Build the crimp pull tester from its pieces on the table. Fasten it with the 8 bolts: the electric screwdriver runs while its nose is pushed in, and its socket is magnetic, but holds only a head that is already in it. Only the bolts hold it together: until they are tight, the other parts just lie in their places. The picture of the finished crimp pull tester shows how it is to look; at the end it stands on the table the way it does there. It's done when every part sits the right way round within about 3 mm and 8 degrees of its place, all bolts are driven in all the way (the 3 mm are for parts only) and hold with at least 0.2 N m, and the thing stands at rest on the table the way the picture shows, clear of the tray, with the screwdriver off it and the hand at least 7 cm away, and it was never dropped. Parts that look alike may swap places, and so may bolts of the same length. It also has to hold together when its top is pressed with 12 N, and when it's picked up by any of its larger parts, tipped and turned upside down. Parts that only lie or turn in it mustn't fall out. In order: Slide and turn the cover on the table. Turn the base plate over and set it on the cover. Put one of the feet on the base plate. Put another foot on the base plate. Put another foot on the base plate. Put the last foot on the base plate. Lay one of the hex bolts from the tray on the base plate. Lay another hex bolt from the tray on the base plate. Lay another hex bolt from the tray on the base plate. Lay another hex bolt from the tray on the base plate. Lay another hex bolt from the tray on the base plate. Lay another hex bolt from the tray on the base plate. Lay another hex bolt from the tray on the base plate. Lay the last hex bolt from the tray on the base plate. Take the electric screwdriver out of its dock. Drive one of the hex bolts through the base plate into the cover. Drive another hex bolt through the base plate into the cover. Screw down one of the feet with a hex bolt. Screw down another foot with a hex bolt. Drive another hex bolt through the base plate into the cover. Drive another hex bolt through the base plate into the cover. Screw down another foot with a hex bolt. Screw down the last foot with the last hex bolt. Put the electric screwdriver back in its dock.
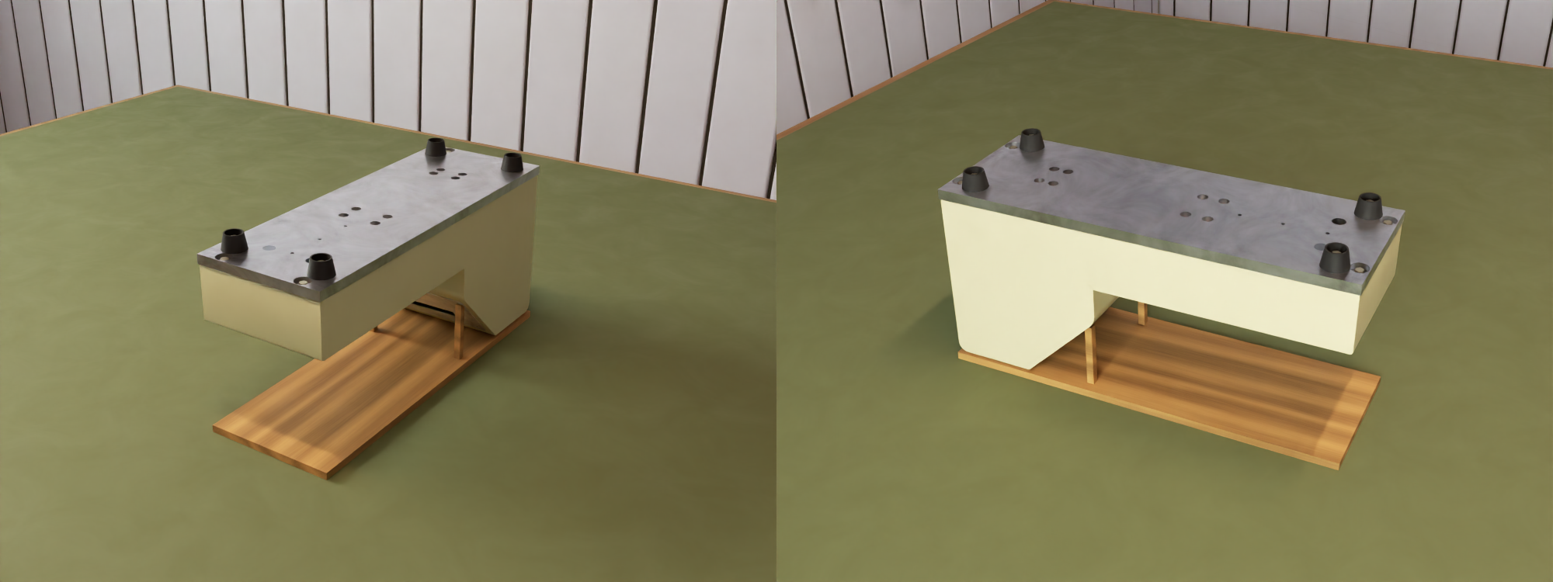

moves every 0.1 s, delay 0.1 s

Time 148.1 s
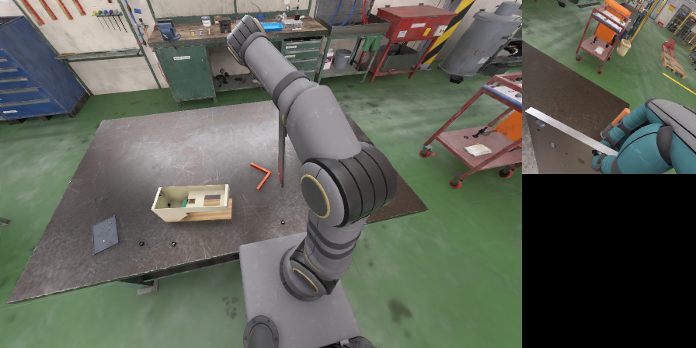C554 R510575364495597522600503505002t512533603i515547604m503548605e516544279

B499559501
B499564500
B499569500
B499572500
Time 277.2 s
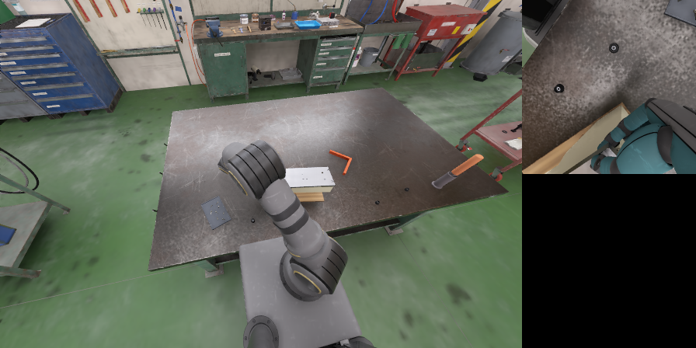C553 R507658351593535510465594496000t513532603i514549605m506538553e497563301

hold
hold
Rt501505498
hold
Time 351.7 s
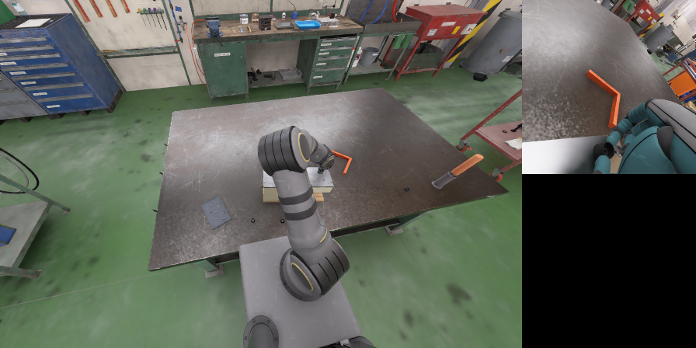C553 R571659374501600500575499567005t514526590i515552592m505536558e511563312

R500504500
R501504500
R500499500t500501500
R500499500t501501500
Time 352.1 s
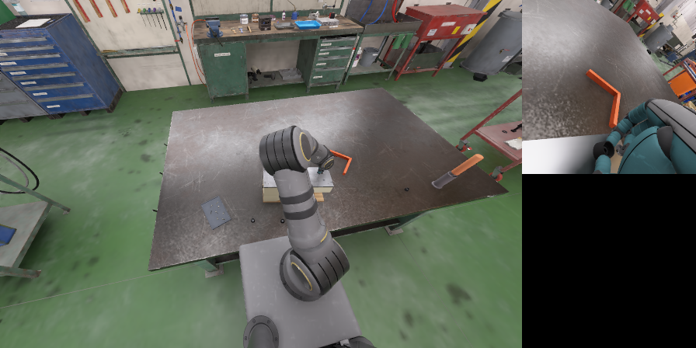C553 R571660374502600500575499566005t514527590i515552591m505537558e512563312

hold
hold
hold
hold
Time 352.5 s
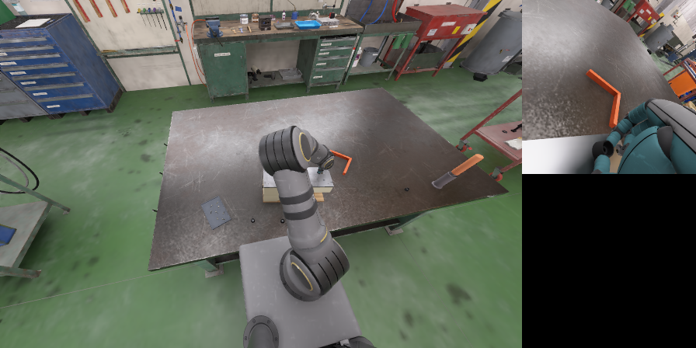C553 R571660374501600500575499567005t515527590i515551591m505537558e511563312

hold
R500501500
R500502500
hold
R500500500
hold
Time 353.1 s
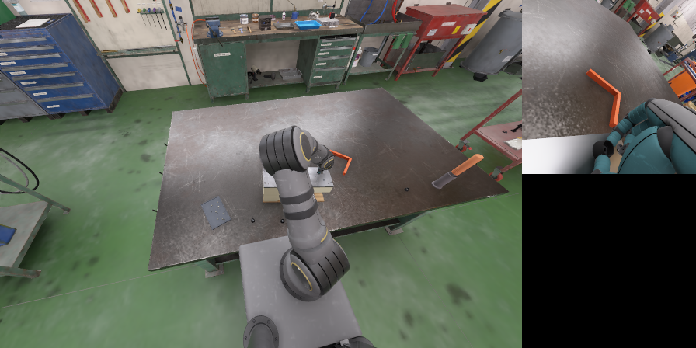C553 R571660374501600500575499567005t515527590i515551591m505537558e512563312

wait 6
Rt500499500i500501500
hold
Rt500498500i500502500
Rt499495500i499505500m500500501
Rm500500503
hold
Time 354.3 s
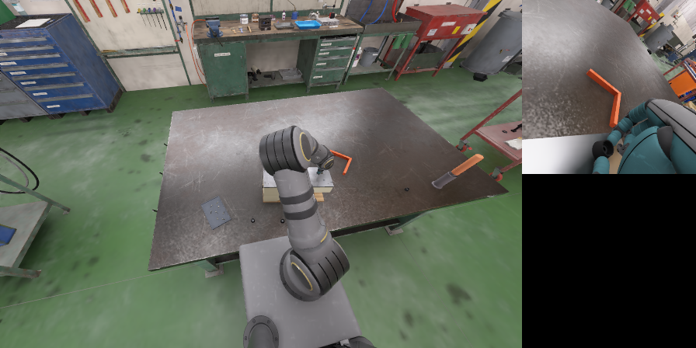C553 R571660374501600500575499567011t514523590i514555591m505536559e511563312

Rt500499500m500500503
Rt500496500i500505500
hold
hold
hold
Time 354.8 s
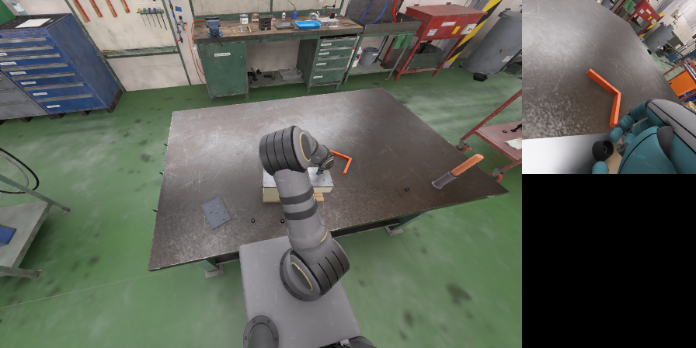C553 R571660374501600500575499567016t514519590i514560591m505536562e511563312

R501497500
R500492500
R500487500
R501484500
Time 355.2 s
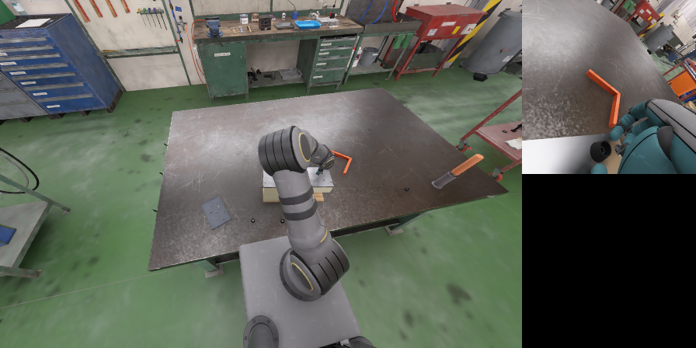C553 R571658373501600500575499566018t514518590i514561591m505536562e510563311

R500485499
R498487498
R496490497
R495491496
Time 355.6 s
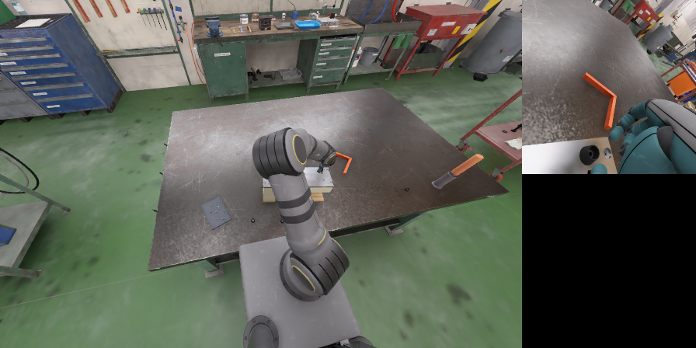C553 R570654373501600500575499567018t514518590i514561591m505536562e508562309

R496494496
R497496497
hold
hold
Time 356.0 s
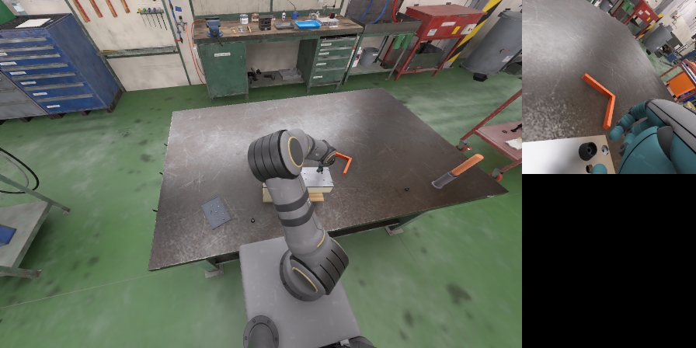C553 R569652372501600500575499566018t514518590i514561591m505536562e506561307

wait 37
R500496500
R500487500
R500475500
R500462500
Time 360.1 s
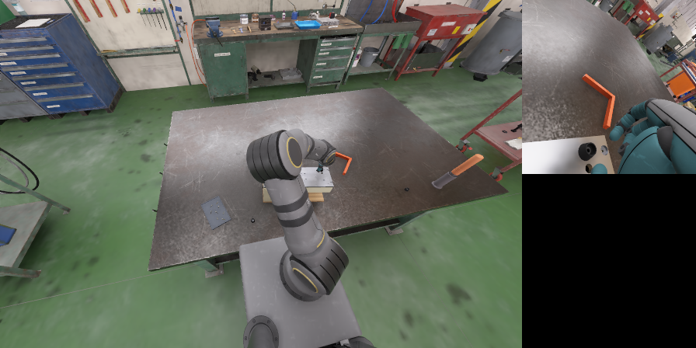C553 R569650372501600500575499567018t514518590i514561591m505536562e505561305

R500453500
R501447500
R502450500
R502458500
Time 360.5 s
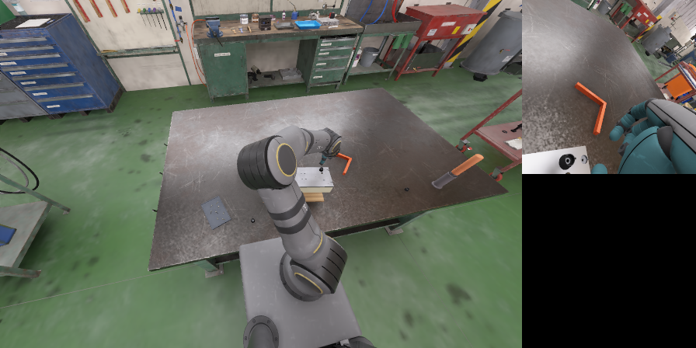C553 R569637372501600500575499567018t514518590i514561591m505536562e502559301

R502470500
R501483501
hold
hold
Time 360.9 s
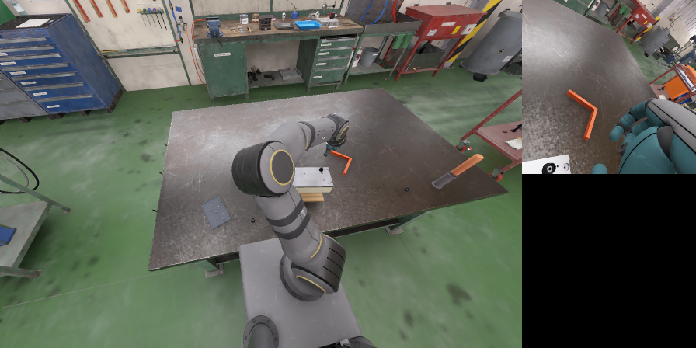C553 R570626372501600500575499566018t514518590i514561591m505536562e500558298

hold
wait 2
B499495500
B497485500
R502500500 B494471500
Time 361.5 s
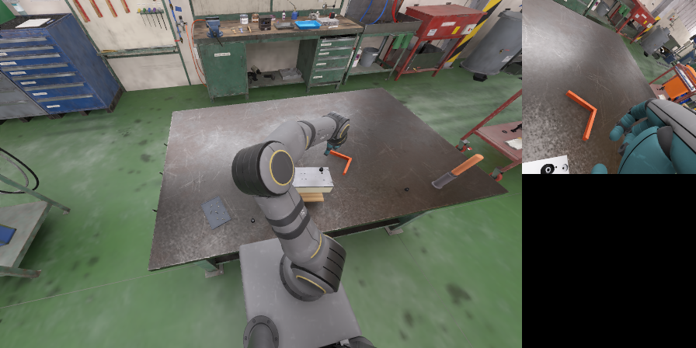C553 R570625372502600500575499566018t514518590i514561591m505536562e501558298

B492458500
B490447499
B488440499
B487437500
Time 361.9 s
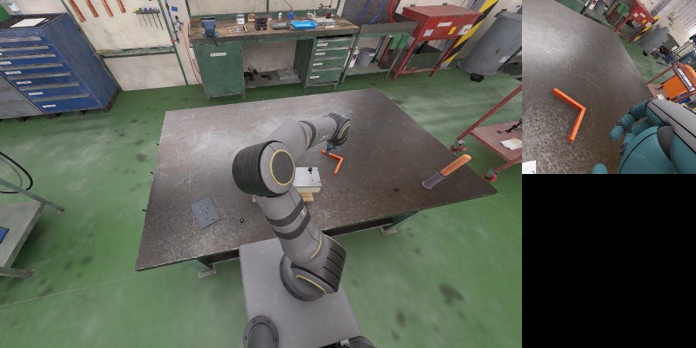C554 R577623371502600500574499567018t514518590i514561591m505536562e509556297

B487437500
B488441499
B490448499
B492458500
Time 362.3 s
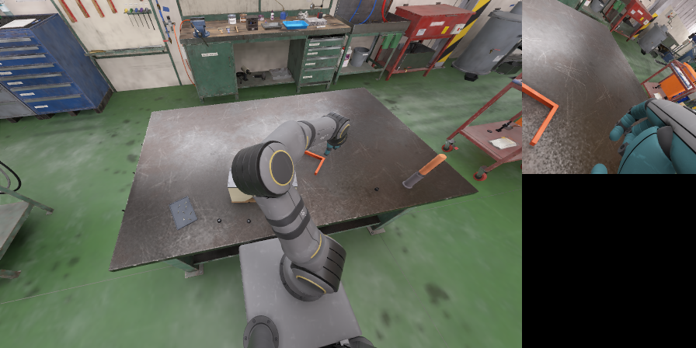C554 R576626372501600500574499567018t514518590i514561591m505536562e510559298

B494470500
B496484500
hold
hold
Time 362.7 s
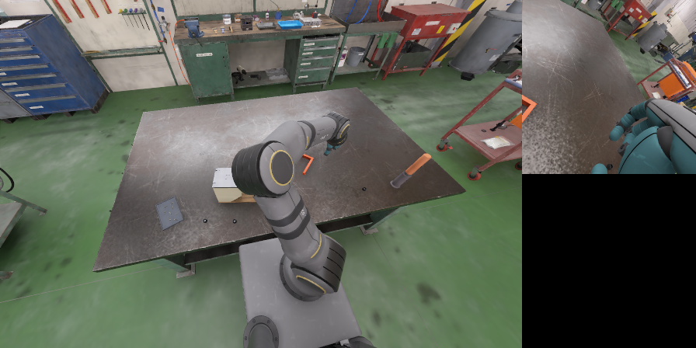C554 R570626370501600500574499567018t514518590i514561591m505536562e500559295

hold
hold
hold
hold
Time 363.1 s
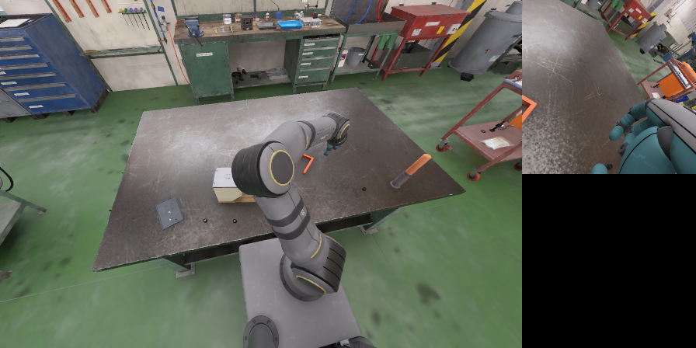C554 R569626370501600500574499567018t514518590i514561591m505536562e501559295

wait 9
R503500500
R513498498
R527496495
R543495492
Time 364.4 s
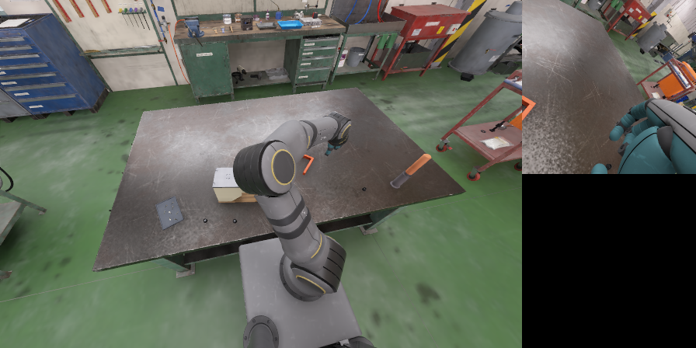C554 R572625369501600500574499567018t514518590i514561591m505536562e503558296

R556495491t500499500
R564495490
R568495490
R568497489
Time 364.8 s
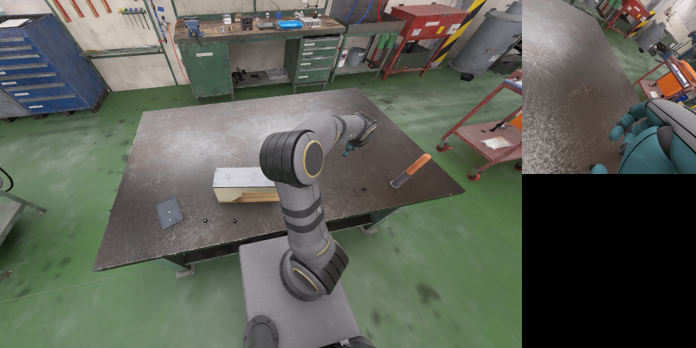C554 R589624367501600500574499567019t514517590i514561591m505536562e512555298

R567500488e545501516
R565508487
R562518488
R555532489
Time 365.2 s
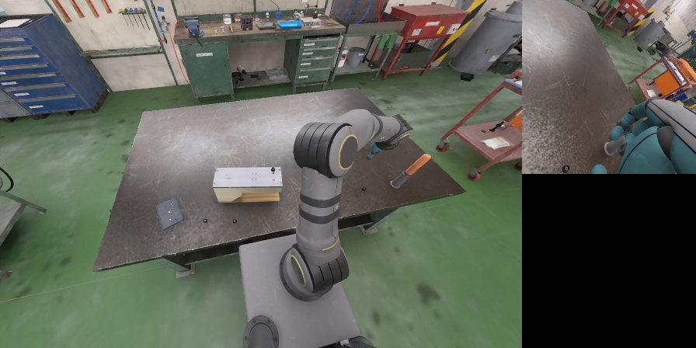C554 R610625363501600500574499567019t514517590i514561591m505536562e528555304

R546544492
R536555494
R528562496e536523517
R522566497
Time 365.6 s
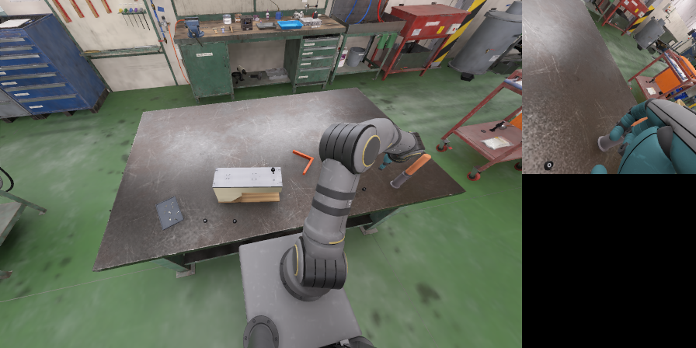C554 R626641360501600500574499567019t514517590i514561591m505536562e545561311

R518567498
R517566498
R518565498
R518564498
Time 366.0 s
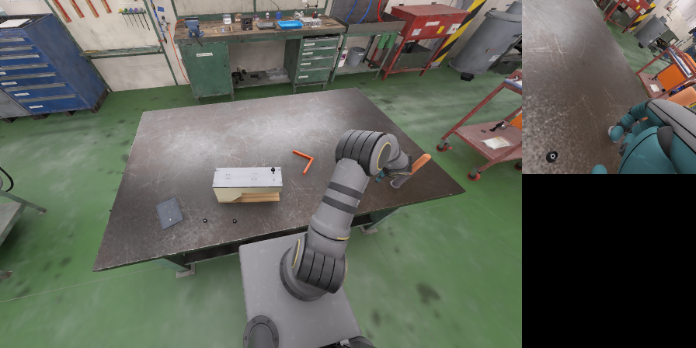C554 R631660360501600500574499567019t514517590i514561591m505536562e553568314

R518562499e535538506
R514552499
R510540499
R505524499
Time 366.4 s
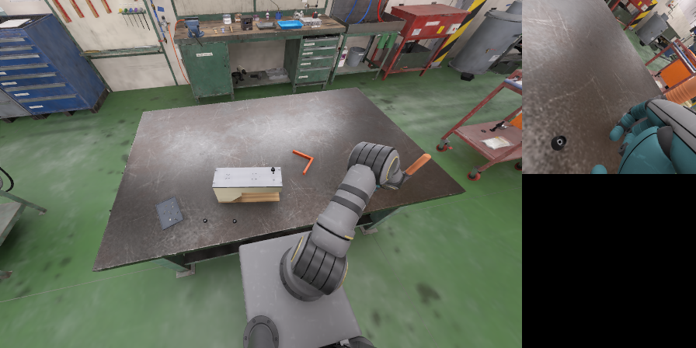C554 R637679359501600500574499567019t514517590i514561591m505536562e565579316

hold
hold
hold
hold
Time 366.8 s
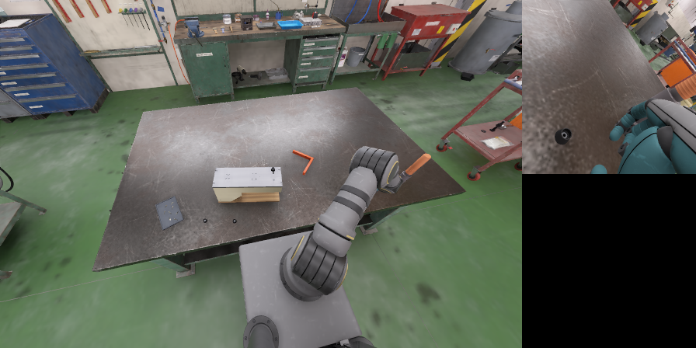C554 R638683359501600501574498567019t514517590i514561591m505536562e568583316

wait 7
R499501502
R497509509
R495517517
R493524523
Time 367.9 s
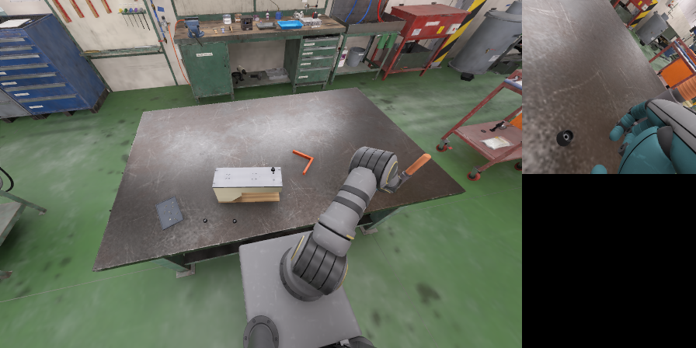C554 R638684360501600501574498567019t514517590i514561591m505536562e568584317

R493526524
R494525517
R497523510
R499515504
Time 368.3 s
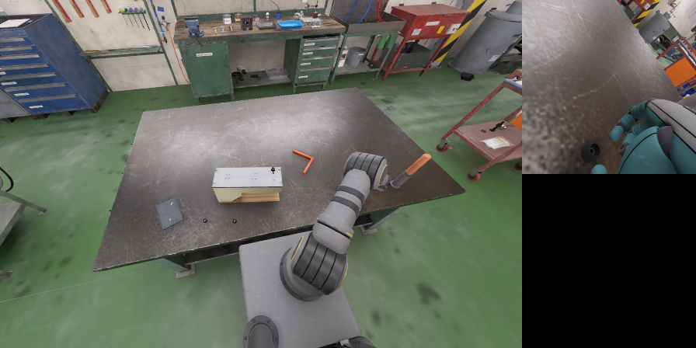C554 R636694367501600500574499567019t514517590i514561591m505536562e569593320

hold
hold
hold
hold
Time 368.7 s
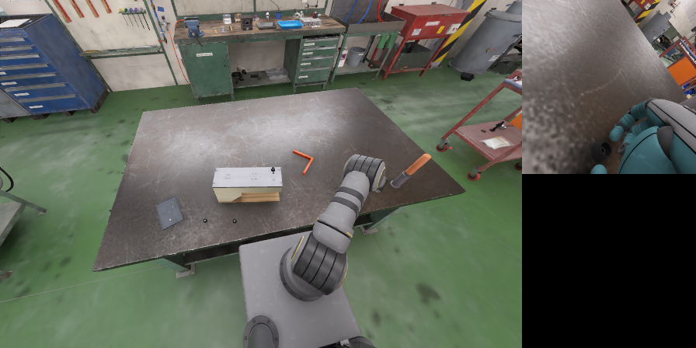C554 R636696367502600501574498567019t514517590i514561591m505536562e569595320

hold
R499500500
R499501501
R499502501
R499503501
R499503501
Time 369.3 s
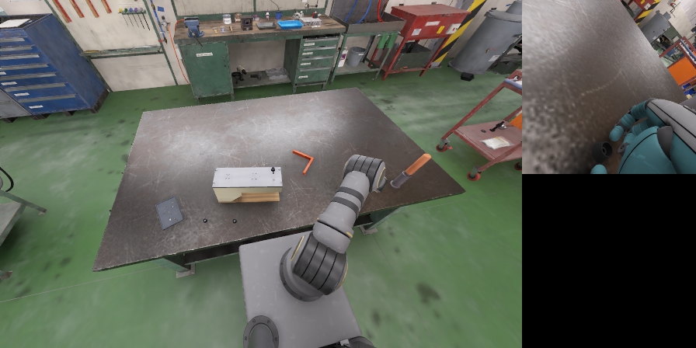C554 R635696367502600501574498567019t514517590i514561591m505536562e569595320

R500503500
R500503500
R500503500
R499503500
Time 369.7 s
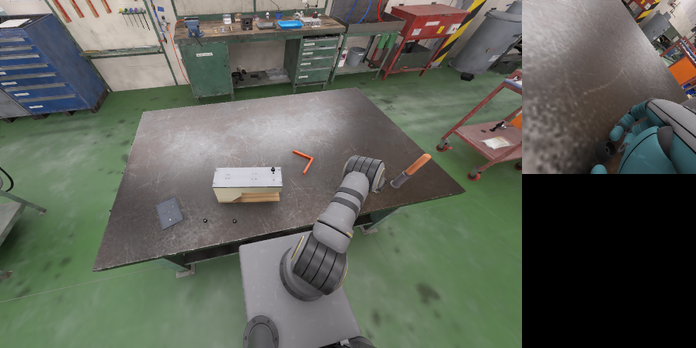C554 R635697367502600501574498567019t514517590i514561591m505536562e569596320

R499503500i499500500
R500500500
R500499500i499501501
R500499500
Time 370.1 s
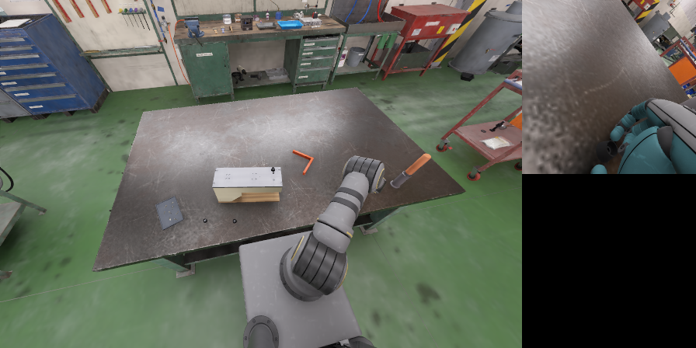C554 R635698368502600501574498567019t514517590i514561591m505536562e569596320

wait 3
Rt500502500i500498500
hold
Rt500503500i501496499m500500498
Rt500503500m500500497
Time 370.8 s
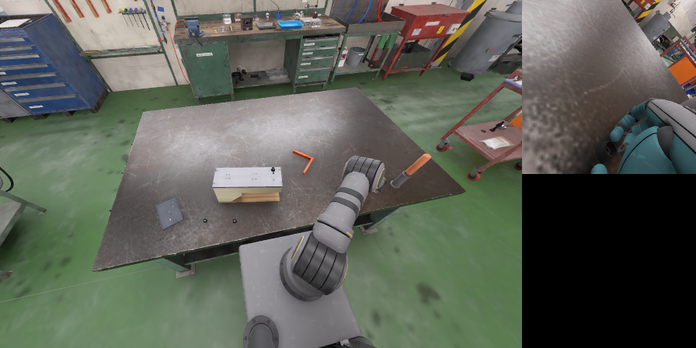C554 R636697368502600501574498567017t514519590i514560591m505536562e569596320

hold
Rt500503500i500498500m500500497
Rt500502499i500498500m500500497
Rt500502499
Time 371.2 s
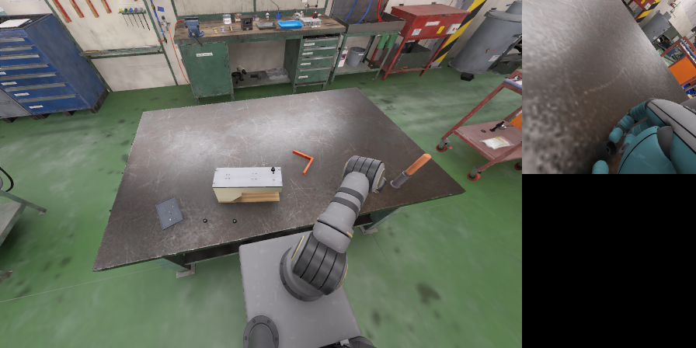C554 R635697367502600501574498567012t514522590i514557591m505537558e569596320

Rt500502500i500498500m500500497
Rt500502500i500498500
Rt500502500i500498500m500501498
Rt500502500i500498500
Rt500502500i500498500
Rt500502500i500498500
Ri500498500
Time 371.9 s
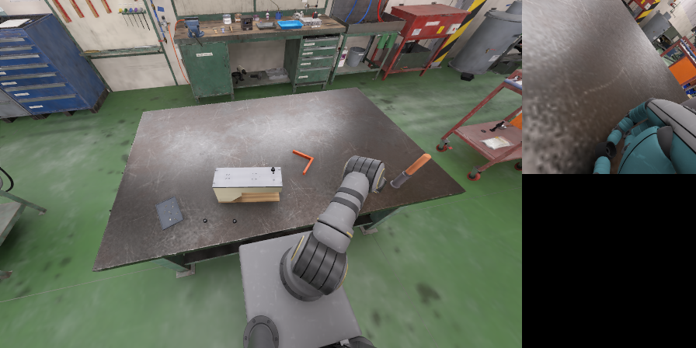C554 R635697367502600501574498567007t514526590i515553591m505538555e569596320

Rt500502499
Ri500498499
Rt501503499
hold
hold
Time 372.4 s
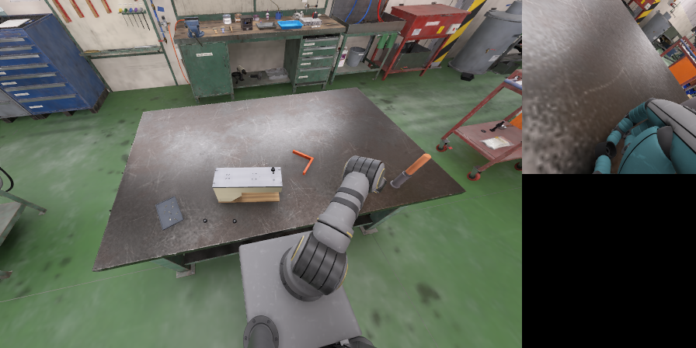C554 R635697367502600501574498567006t515526590i515553591m505538555e569596320

Ri500497499
R500496500t500502500i500498500
R500489500t500501500m500500501
R500481500
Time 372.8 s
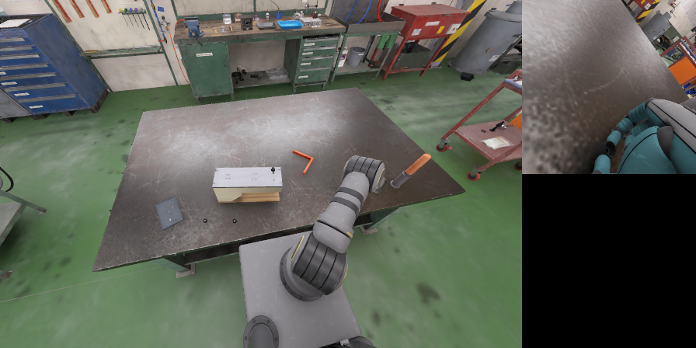C554 R636697367502600501574498567006t515526590i515553591m505538555e569596320

R499478500m500499502
R499480500
R499487500m500499502
hold
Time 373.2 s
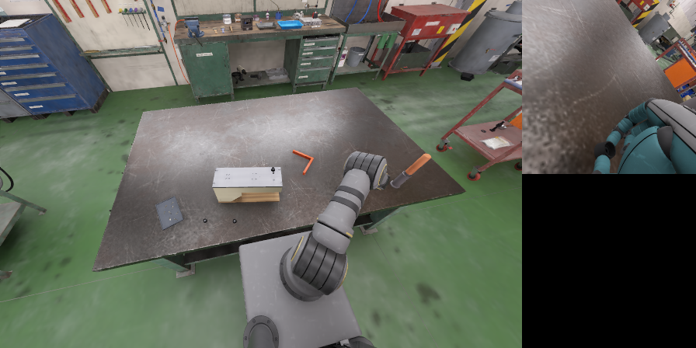C554 R635690367502600501574498567006t515526590i515552591m505537557e568591320

hold
Rm500500501
hold
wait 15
Rt499501500
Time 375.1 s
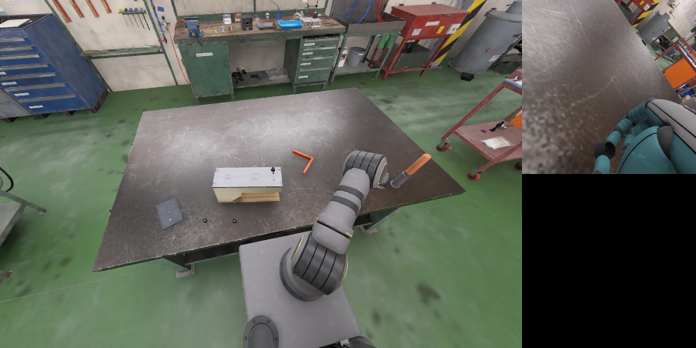C554 R635690367502600501574498567006t515526590i515552591m505536558e567590320

hold
hold
hold
hold
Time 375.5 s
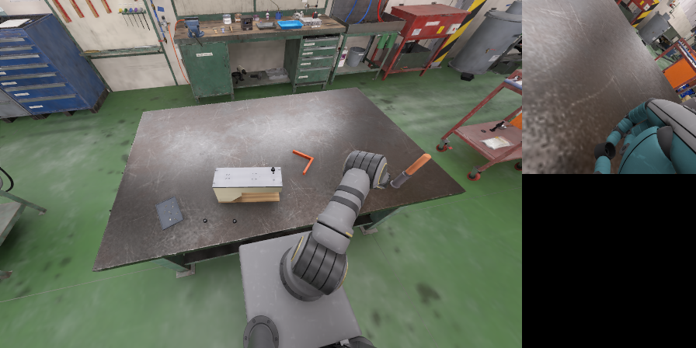C554 R635690367502600501574498567006t514526591i515552591m505536558e567590320

hold
hold
hold
Rt501501499
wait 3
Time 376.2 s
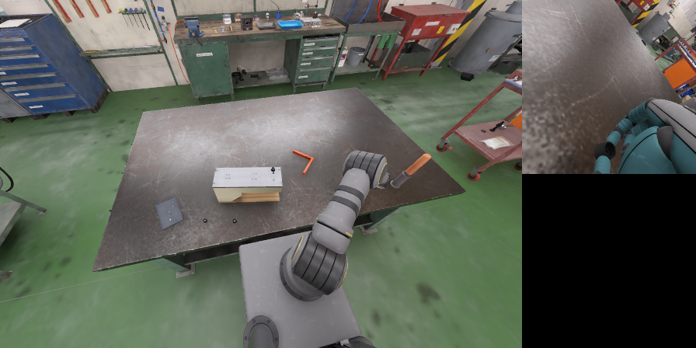C554 R635690367502600501574498567006t514526590i515552591m505536558e567590320

hold
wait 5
R495494502500501501500
R488485505501502502500
R477473510502504504500
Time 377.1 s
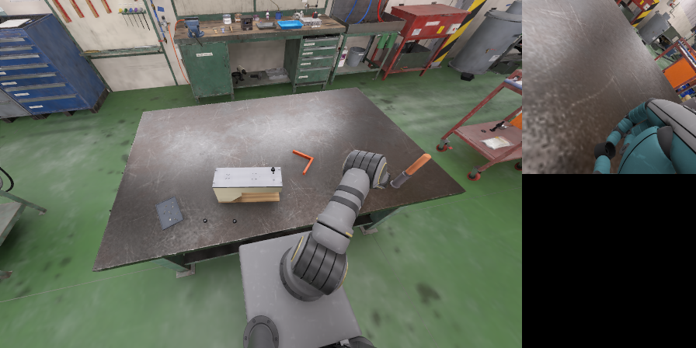C554 R635689368501600501575499567006t514526590i515552591m505536558e567590320

R467462514503506505500
R459456515503508507500
R454454515502508507500
R451456515502508508500
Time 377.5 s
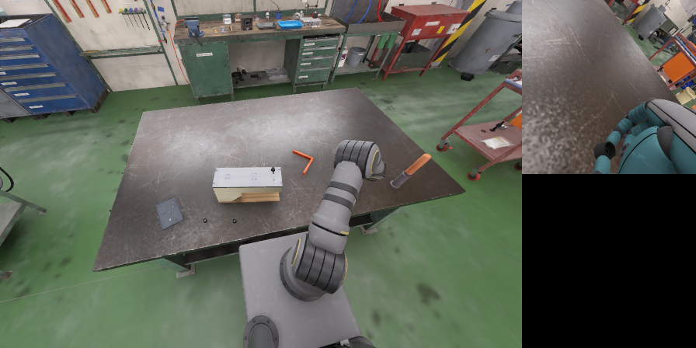C554 R624677372495600504579501562006t514526590i515552591m505536558e558582321

R450458515501507508500
R448461515501507507500
R446463515501506507500
R442465514500505507500t500501500e447486493
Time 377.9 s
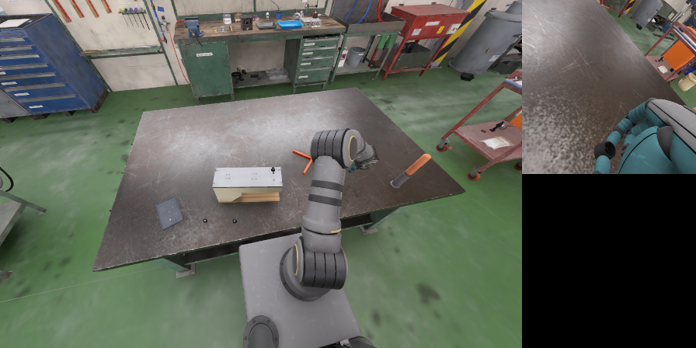C554 R608664377488599507583507555006t514526590i515552591m505536558e542573322

R440466513500504507500
R439467511499503506500
R439468508499503505500
R439469505498502504500
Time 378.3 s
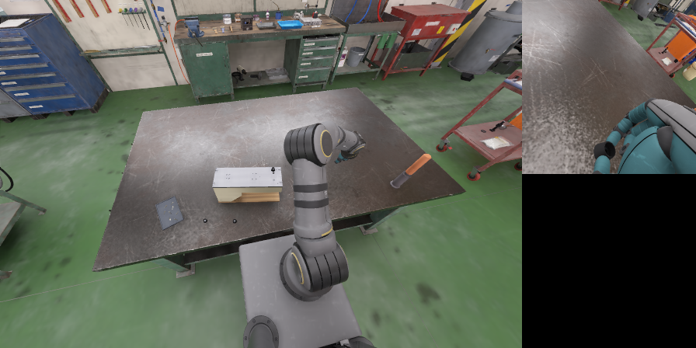C554 R588653381481598508585512551006t514526590i515552591m505536558e526568318

R437472502498501504500
R437474500497499503500e458493475
R436476498
R436478494497497501500
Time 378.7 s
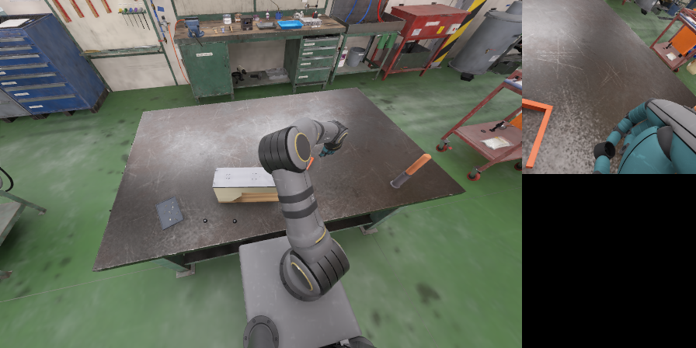C554 R565643381477597506585517550006t514526590i515552591m505536558e508564309

R435481489497497500500
R435485484497496499500
R435489481497495497500e462502459
R436495476497493495500
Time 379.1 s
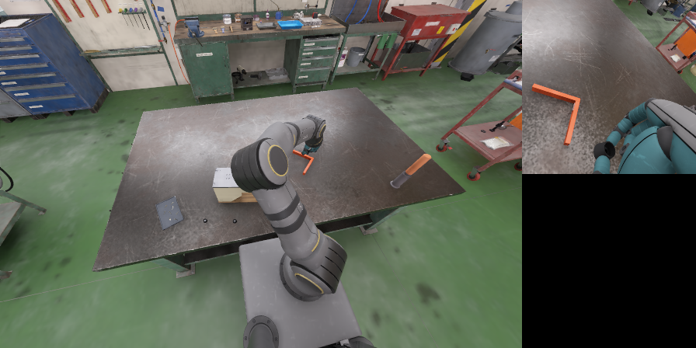C554 R547638377477597503583518552006t514526590i515552591m505536558e499563300

R439501471497492492500
R444511465498492490500
R450520460499491488500
R458529460501491488500
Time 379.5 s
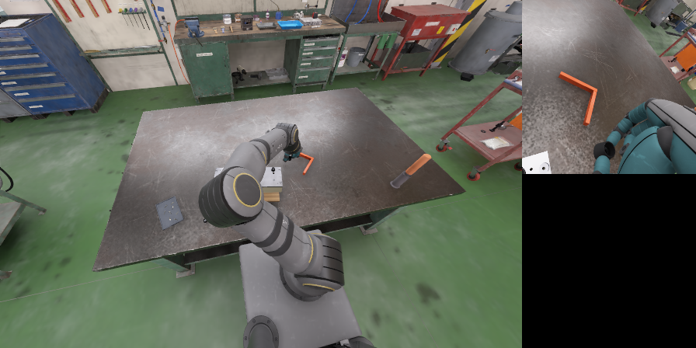C554 R528639368486599499580512559006t514526590i515552591m505536558e487565285

R465536463501491488500
R475537471501493490500
R485534481500496493500
R493525490500498496500
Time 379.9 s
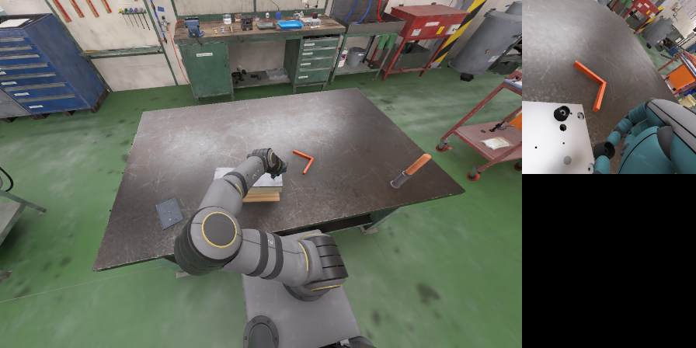C554 R517650356500600500575501566006t514526590i515552591m505536558e478573270

hold
hold
hold
hold
